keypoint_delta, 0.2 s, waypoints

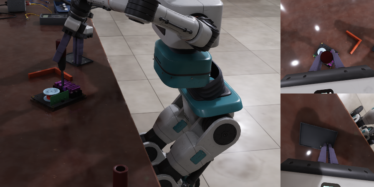R -254 742 1934, -4 100 -5, 80 0 -60, 8. L -278 591 1580, -43 90 2, 4 0 100, 37. Base. Camera 758, 2 42 91, 100 -4 0

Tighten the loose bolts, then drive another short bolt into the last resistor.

R500501500507500494494500504 L500499500500500489501500512 B500500500
